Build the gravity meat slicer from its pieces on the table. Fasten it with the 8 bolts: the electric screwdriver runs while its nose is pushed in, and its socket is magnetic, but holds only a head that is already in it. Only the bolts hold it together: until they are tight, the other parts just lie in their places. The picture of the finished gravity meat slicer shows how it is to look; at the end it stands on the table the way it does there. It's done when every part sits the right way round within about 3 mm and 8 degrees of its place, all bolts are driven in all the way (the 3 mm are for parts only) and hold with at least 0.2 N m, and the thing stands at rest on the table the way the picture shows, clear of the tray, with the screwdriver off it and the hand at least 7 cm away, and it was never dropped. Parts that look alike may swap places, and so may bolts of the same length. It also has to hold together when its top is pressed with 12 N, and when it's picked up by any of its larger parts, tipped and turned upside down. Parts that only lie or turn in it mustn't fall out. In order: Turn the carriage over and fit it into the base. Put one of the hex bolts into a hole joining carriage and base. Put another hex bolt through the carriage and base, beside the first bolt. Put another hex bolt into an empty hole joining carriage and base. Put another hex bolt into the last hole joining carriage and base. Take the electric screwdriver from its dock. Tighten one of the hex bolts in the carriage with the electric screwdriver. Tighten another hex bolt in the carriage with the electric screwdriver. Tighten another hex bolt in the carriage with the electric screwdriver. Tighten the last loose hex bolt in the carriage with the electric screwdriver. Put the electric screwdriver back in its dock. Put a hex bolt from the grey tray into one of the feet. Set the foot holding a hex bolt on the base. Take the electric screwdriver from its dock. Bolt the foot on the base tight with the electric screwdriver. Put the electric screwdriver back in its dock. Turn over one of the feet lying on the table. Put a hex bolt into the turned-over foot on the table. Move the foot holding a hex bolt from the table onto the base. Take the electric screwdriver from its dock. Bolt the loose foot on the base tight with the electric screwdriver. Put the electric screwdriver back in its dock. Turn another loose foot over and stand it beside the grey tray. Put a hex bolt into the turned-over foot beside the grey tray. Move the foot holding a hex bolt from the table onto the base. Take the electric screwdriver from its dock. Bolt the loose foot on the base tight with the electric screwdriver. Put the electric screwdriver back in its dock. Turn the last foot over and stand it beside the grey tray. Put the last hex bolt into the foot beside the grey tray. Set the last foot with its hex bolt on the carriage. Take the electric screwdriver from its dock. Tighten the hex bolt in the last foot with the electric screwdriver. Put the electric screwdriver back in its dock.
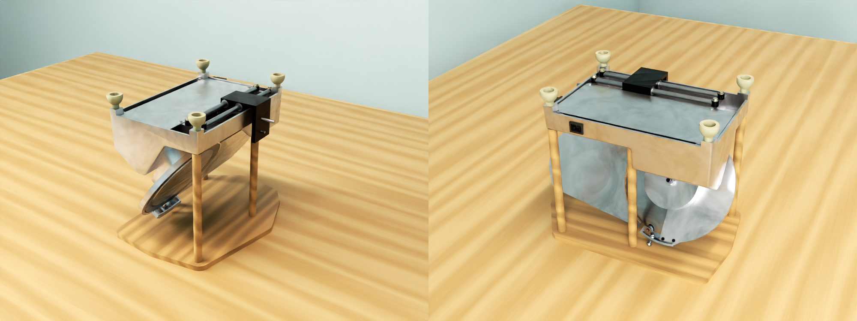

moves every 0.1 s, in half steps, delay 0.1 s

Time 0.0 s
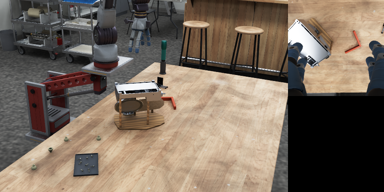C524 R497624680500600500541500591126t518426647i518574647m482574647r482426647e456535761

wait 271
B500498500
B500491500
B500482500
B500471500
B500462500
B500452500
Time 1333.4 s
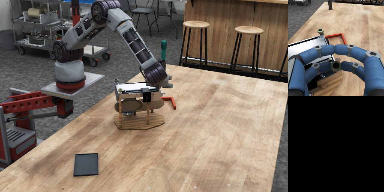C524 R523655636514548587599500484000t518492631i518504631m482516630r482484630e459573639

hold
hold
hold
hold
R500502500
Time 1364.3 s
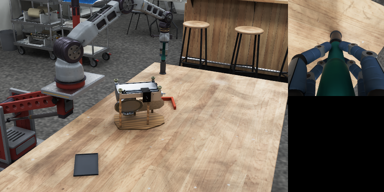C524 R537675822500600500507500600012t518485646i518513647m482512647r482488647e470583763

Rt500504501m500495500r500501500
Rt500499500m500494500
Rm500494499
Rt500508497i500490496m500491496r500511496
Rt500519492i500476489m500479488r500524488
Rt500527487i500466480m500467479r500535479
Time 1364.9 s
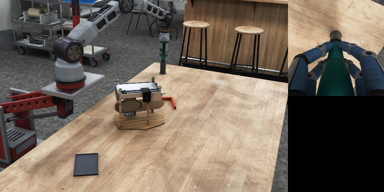C524 R537675822500600500507500600006t519489646i518511646m482508647r482492646e470583763

Rt500525486i500465478m500466477r500534478
hold
Ri500466478
hold
hold
Rt498518489
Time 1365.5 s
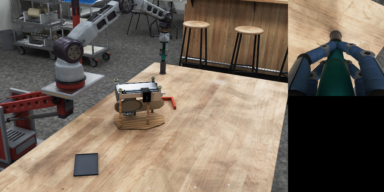C524 R537675822500600500507500600000t521497643i518509646m482506646r482493645e470583763

hold
hold
hold
Rt498517490
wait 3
R500496500
R500490500
R500478500
R498464502
R498446502
R498432504
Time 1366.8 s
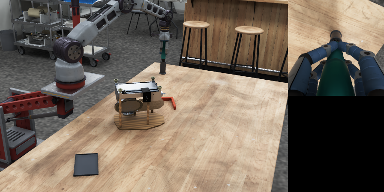C524 R537671822500600500508500600000t521497643i518509646m482506646r482493645e469581762

R500420500
R502418498
R507418487
R510422477500498500500
R517430459
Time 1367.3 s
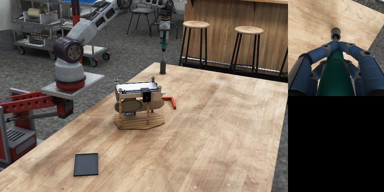C524 R538651821500600500507500600000t521497643i518509646m482506646r482493646e467576759

R520436447500496500500
R529444432500494500500
R534446422500494500500
R537450417498494500500
R535448416498494502500
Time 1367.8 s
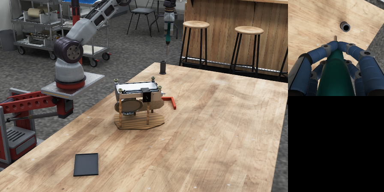C524 R545637805500600501503499600000t521497643i518509646m482505646r482493646e468569749

R535448416500494500500
R535448414500494500500
R535446414500494500500
R537446413498494500500
R535446410500494500500
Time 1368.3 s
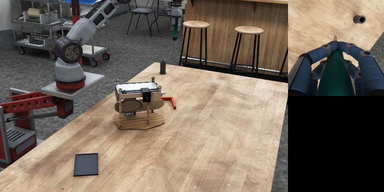C524 R553625786500600500498500600000t521497643i518509646m482505646r482493646e470566740

R531450408500494500500
R528456404500494500500
R524462402498494500500
R516474397498494500500
R506484396498492500500
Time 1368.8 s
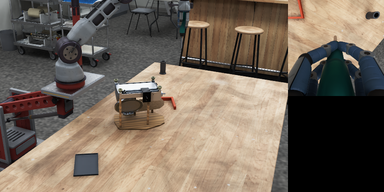C524 R561613760500600500492500600000t521497643i518509646m482505646r482493646e473563727

R498488396500492500500
R498494396500494500500
R496496393500494500500
R492498393498494500500
R492498393498494500500
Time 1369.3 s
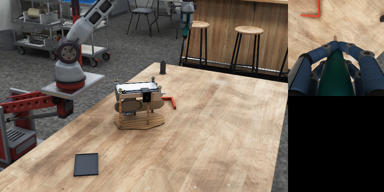C524 R561612733500600500486500599000t521497643i518509646m482505646r482493646e468555714

R492496393500494500500
R493496391500494500500
R490496393500494500500
R488496397498494500500
R486498401498494500500
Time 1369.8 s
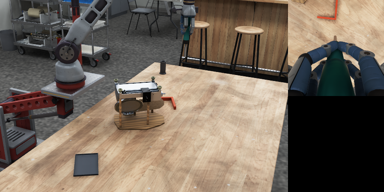C524 R559612709500600500481500598000t521497643i518509646m482505646r482493646e465552704

R480500400498494500500
R474500400500494500500
R466500401500494500500
R460502403500494500500
R453502406498494500500
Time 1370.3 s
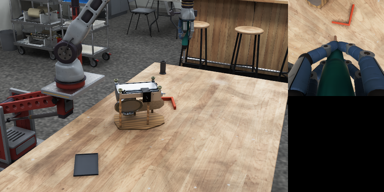C524 R553612681500600500476500597000t521497643i518508646m482505645r482493646e458547692

R447500410498494500500
R445504413500494502500
R443508413500494502500
R443510411500494500500
R441508409498494500500
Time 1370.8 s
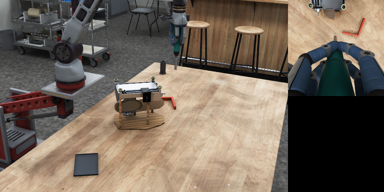C524 R541614660499600500471499596000t521497643i518508646m482505645r482493646e451544686

R443508409498494500500
R446506416498494500500
R456504426500494500500
R463502441
R475500460
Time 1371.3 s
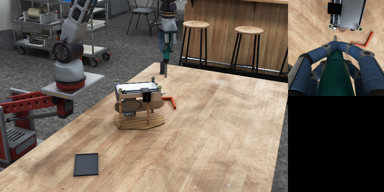C524 R526616637500600500465500594000t521497643i518508646m482505645r482493645e443541679

R484498475498498502500
R493498489
hold
hold
hold
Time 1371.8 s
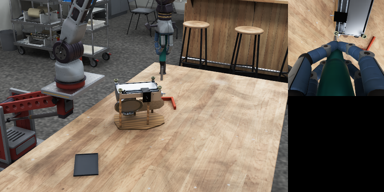C524 R523617632499600500465500594000t521497643i518508646m482505645r482493645e442541678

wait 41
R500502500
R498506500
R494514500
R490522501
R490524501
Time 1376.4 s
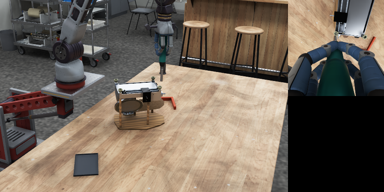C524 R523619632499600499465500594000t521497643i518508646m482505645r482493645e442541678

R494520502
R498514502
R500510502
R500504500
hold
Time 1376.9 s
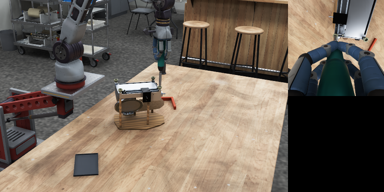C524 R522623633499600499465500594000t521497643i518508646m482505645r482493645e442541678

hold
hold
hold
hold
hold
hold
hold
hold
hold
hold
hold
hold
hold
hold
hold
hold
hold
hold
hold
hold
hold
hold
hold
hold
R500498502
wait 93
R500502500
R500506500
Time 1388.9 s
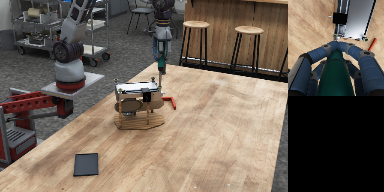C524 R522624633499600499465500594000t521497643i518508646m482505645r482493645e442541678

R500508500
hold
R500502500
R500502500
R500504500
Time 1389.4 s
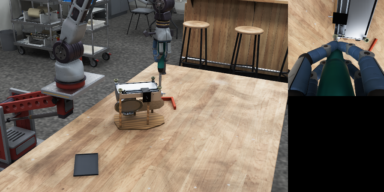C524 R522625633499600499465500594000t521497643i518508646m482505645r482493645e442541678

R500506500
R498508500
R498508500
R500508500
R500508500
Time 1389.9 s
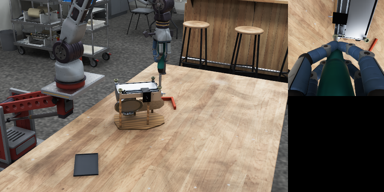C524 R522626633500600500465500594000t521497643i518508646m482505645r482493645e442541678

hold
hold
R500504500
hold
hold
